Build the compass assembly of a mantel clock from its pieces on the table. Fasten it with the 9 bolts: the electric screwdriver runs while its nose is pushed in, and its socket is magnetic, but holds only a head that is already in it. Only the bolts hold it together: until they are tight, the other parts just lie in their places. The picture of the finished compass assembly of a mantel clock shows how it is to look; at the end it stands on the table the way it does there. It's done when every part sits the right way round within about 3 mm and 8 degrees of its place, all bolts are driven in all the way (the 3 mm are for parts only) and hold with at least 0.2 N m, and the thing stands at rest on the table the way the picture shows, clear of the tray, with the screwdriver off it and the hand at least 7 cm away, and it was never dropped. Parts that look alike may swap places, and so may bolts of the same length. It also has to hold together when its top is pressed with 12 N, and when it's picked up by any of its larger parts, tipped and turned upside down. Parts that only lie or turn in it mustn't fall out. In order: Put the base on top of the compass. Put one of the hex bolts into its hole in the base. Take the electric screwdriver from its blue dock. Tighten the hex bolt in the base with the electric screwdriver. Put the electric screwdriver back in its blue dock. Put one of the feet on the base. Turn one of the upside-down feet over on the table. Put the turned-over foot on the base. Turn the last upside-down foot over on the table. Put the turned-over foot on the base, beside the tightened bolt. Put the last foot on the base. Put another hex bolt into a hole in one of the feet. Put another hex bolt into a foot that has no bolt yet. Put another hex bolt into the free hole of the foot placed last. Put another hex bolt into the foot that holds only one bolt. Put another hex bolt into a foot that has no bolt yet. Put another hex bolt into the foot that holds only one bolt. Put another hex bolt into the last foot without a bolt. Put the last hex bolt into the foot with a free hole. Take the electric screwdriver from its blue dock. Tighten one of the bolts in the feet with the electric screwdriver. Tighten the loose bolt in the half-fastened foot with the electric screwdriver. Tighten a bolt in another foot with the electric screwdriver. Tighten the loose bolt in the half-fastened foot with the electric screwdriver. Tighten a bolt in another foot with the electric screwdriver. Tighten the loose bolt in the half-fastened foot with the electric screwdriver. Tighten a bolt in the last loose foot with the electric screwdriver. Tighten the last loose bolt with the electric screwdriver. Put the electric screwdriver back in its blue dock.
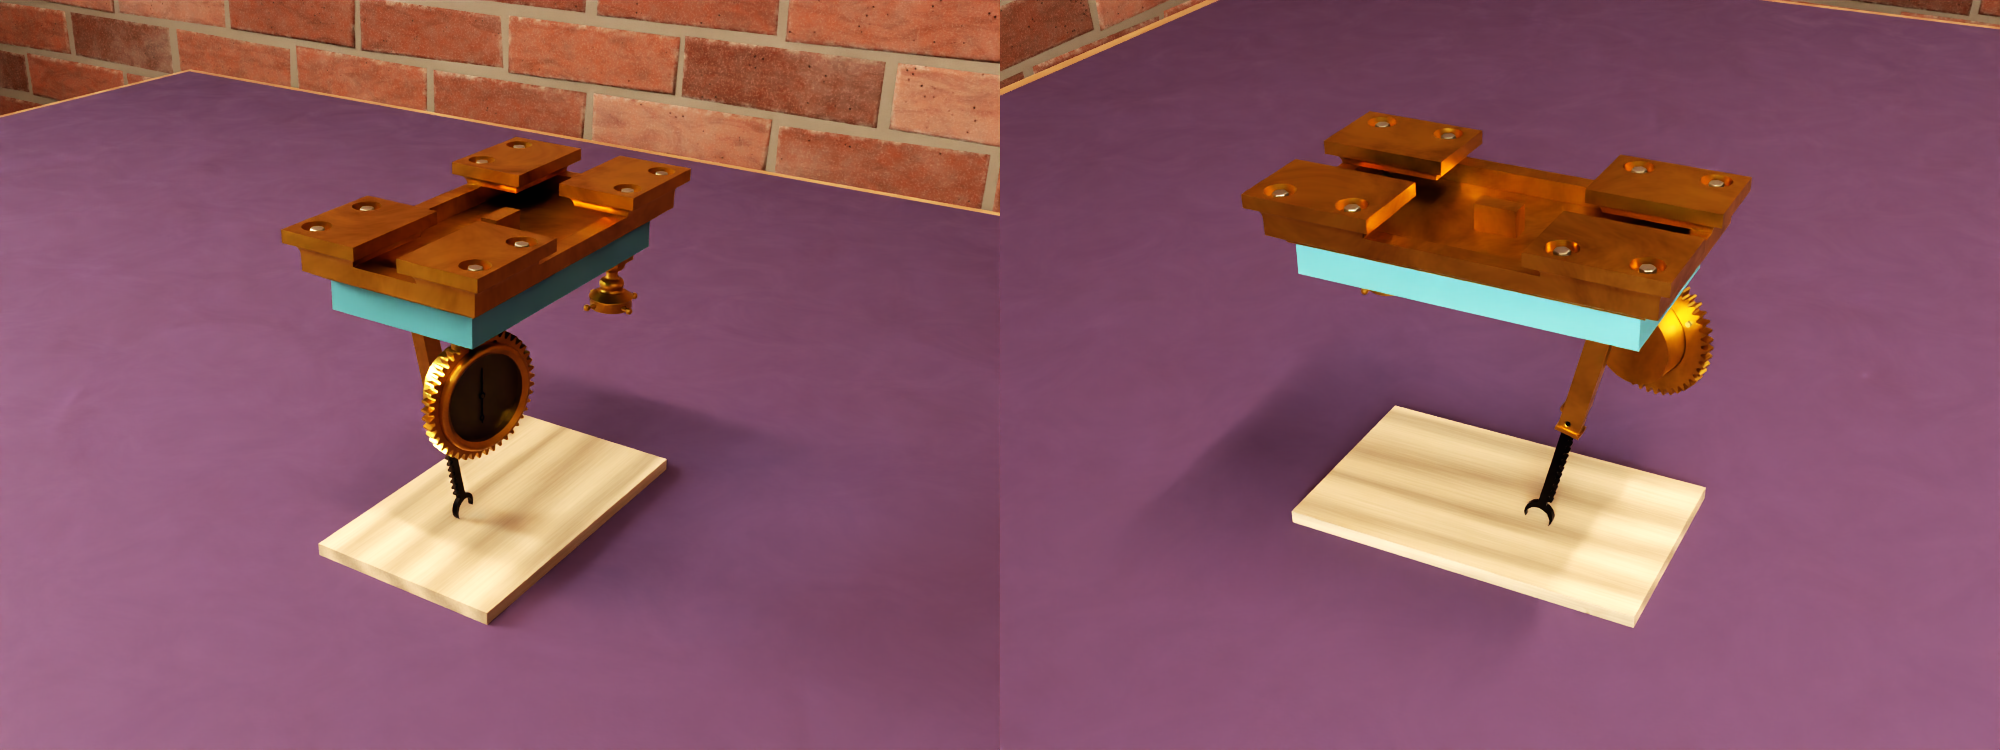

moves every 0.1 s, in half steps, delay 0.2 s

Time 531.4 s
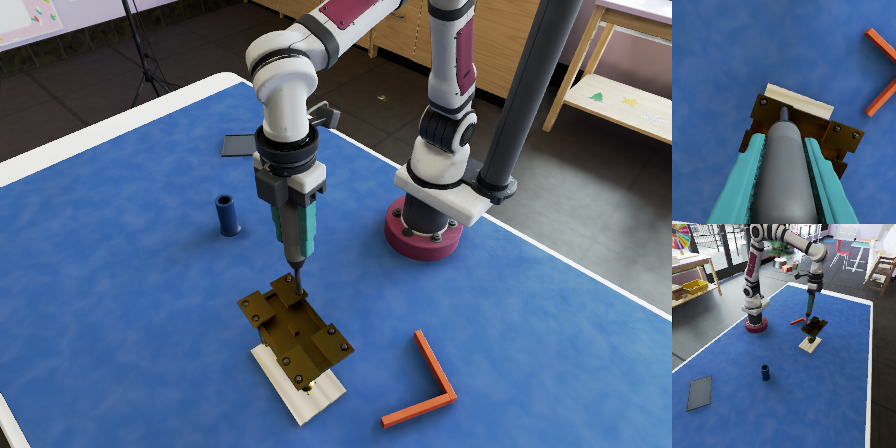C547 R486611344500600498579499439033

R500508500
hold
hold
hold
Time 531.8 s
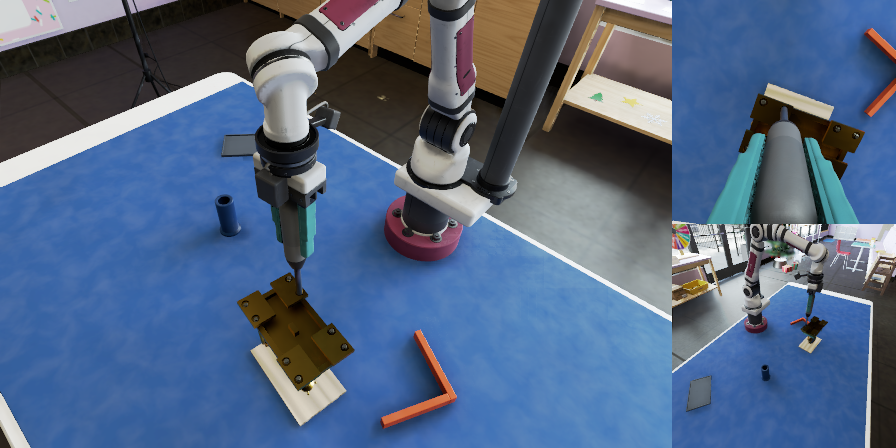C547 R486611344500600498579499439033

R502508501
hold
hold
hold
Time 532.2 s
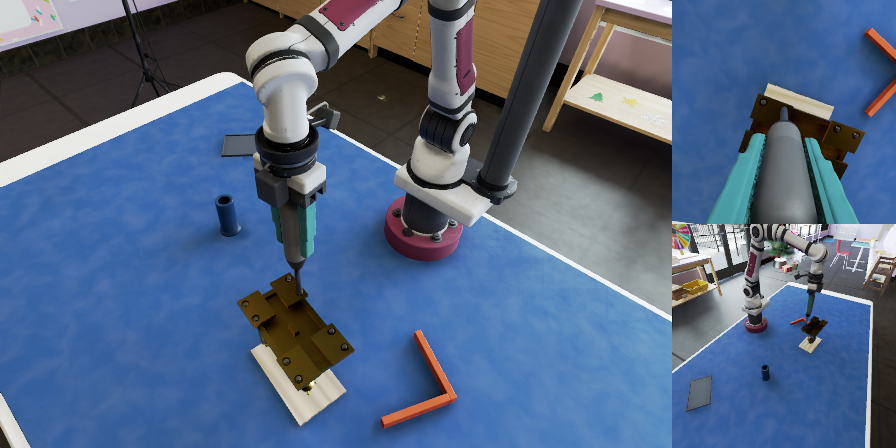C547 R486611344500600498579499438033

R500508500
hold
hold
hold
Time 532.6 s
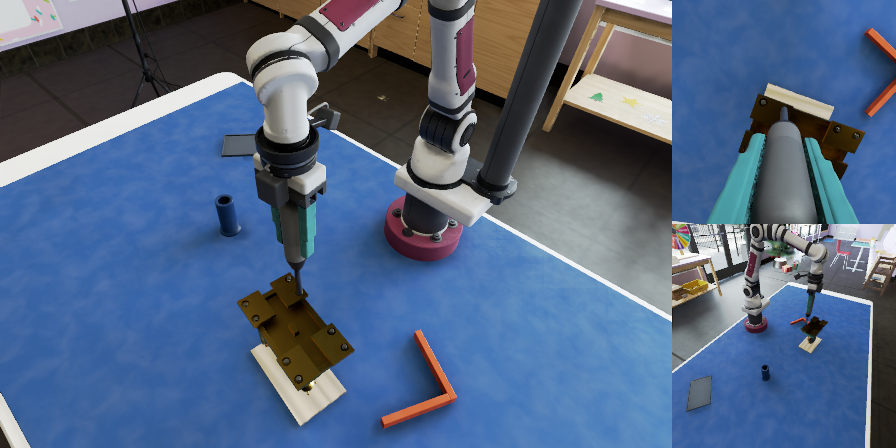C547 R486612344500600498579499439033

hold
hold
hold
hold
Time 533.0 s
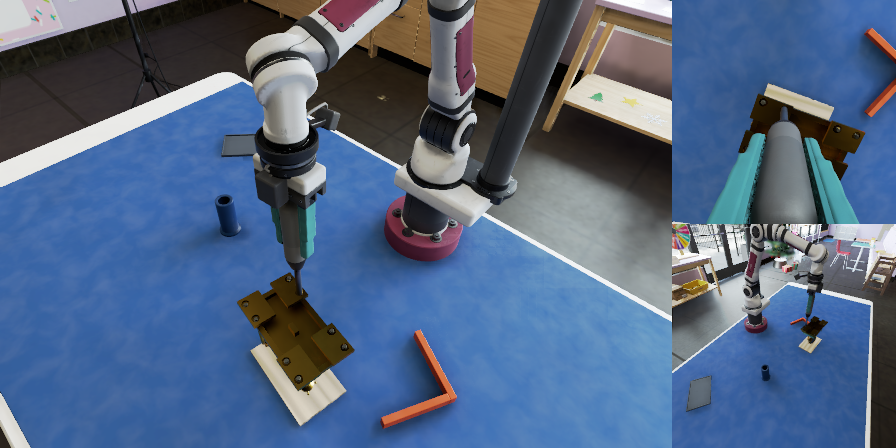C547 R486612344500600498579499439033

R502508501
hold
hold
hold
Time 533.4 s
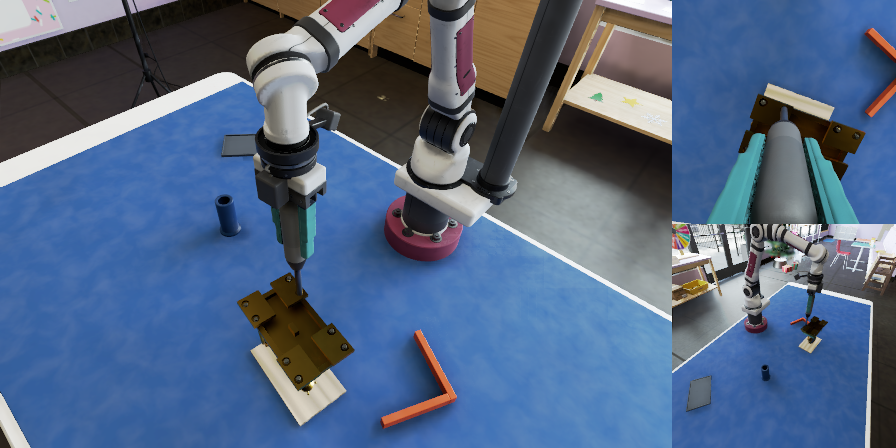C547 R486612344500600498579499438033

R500508500
hold
hold
hold
